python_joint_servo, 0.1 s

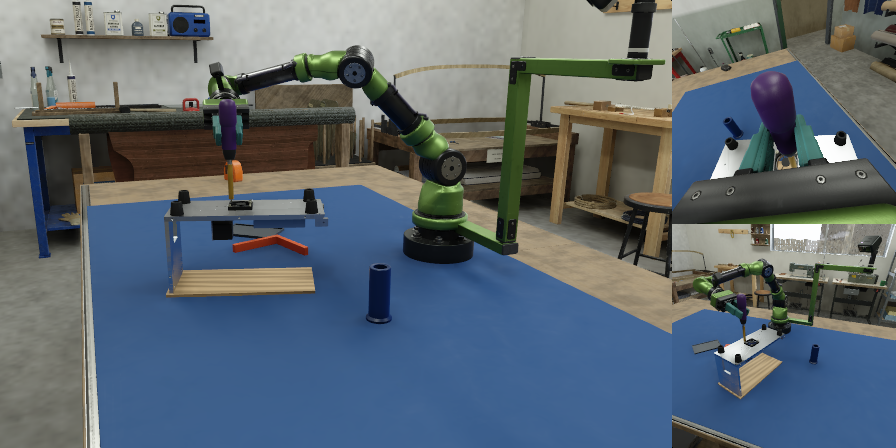R joints 2 40 -34 71 31 136 15, 505 5 306, 16 91 -37, 98 -17 0, 29. Camera 768 1223 473, -36 -89 -27, -93 38 1
arm.servo_j([0.042, 0.690, -0.592, 1.242, 0.547, 2.381, 0.261])
arm.gripper.move(0.029)

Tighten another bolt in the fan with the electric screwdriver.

arm.servo_j([0.038, 0.694, -0.593, 1.250, 0.551, 2.370, 0.258])
arm.gripper.move(0.000)
